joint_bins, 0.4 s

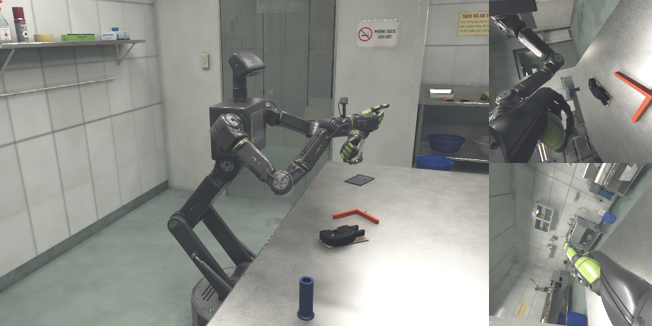R joints 51 12 -27 101 40 -44 112, 596 26 454, 21 95 24, 96 -15 -23, 0, tips 66 95 80, 22 47 77, 5 45 76, -12 44 75, -29 47 75. L joints 61 34 -55 87 114 -60 -124, 540 17 226, 58 -64 -51, 74 67 0, 0, tips 18 -40 106, 19 -53 107, 7 -45 62, -10 -43 56, -22 -41 51. Torso joints 397. Base. Camera 695 -1679 749, -35 89 -30, 93 36 -2

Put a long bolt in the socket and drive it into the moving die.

128 128 128 128 128 128 128 0 128 128 128 128 128 128 128 128 128 128 128 128 128 128 128 134 125 128 127 125 126 134 0 128 129 129 128 128 128 128 128 128 128 128 128 128 128 128 128 128 128 128
